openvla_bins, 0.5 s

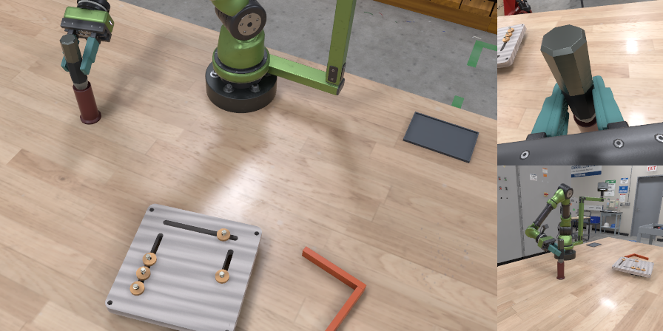R -362 -210 1211, -19 95 -24, -98 -16 13, 31. Camera 957, 1 -64 -77

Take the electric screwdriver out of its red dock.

128 112 108 128 128 128 1
